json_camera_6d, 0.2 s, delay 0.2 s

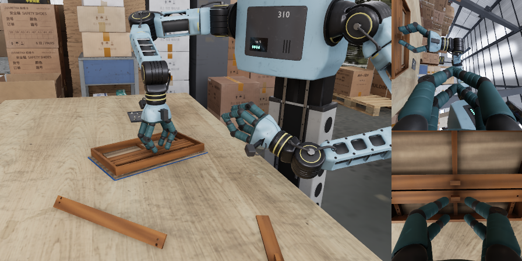R -116 45 985, 0 94 33, 78 -21 59, 27, tips 19 -21 131, 19 22 131, -19 22 131, -19 -21 130. L 92 -46 833, -74 -52 43, 15 -75 -65, 0, tips 19 -3 126, 19 -7 131, -19 -3 130, -19 3 130. Base. Camera 411, 2 -95 -32
{"right": {"position": [-0.116, 0.045, 0.985], "rotation": [-0.623, -0.261, 0.737, 0.782, -0.208, 0.588], "gripper": 0.027, "thumb": [0.019, -0.021, 0.131], "index": [0.019, 0.022, 0.131], "middle": [-0.019, 0.022, 0.131], "ring": [-0.019, -0.021, 0.130]}, "left": {"position": [0.092, -0.046, 0.833], "rotation": [-0.657, 0.412, -0.631, 0.152, -0.748, -0.647], "gripper": 0.000, "thumb": [0.019, -0.003, 0.126], "index": [0.019, -0.007, 0.131], "middle": [-0.019, -0.003, 0.130], "ring": [-0.019, 0.003, 0.130]}, "base": [0.000, 0.000, 0.000]}

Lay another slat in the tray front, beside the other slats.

{"right": {"position": [-0.115, 0.021, 0.977], "rotation": [-0.624, -0.260, 0.737, 0.782, -0.209, 0.587], "gripper": 0.028, "thumb": [0.019, -0.022, 0.131], "index": [0.019, 0.023, 0.131], "middle": [-0.019, 0.022, 0.131], "ring": [-0.019, -0.022, 0.131]}, "left": {"position": [0.093, -0.046, 0.833], "rotation": [-0.658, 0.410, -0.632, 0.153, -0.748, -0.645], "gripper": 0.000, "thumb": [0.019, -0.022, 0.113], "index": [0.019, 0.032, 0.099], "middle": [-0.019, 0.032, 0.100], "ring": [-0.019, -0.031, 0.100]}, "base": [0.000, 0.000, 0.000]}
